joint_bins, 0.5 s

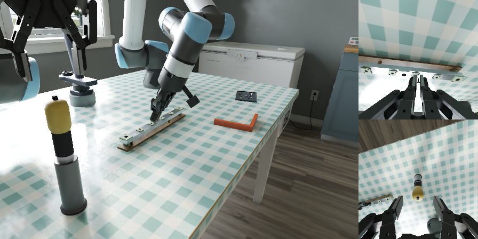R joints -14 -8 108 100 90 1, 508 -393 277, 0 0 -100, -26 -97 0, 63. L joints 32 28 95 106 73 -139, 422 -48 70, -39 -9 -92, 20 -98 1, 6. Camera 843 -585 342, -49 78 -39, 84 54 3

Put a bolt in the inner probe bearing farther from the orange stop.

128 128 128 128 128 128 187 128 129 129 131 128 128 0
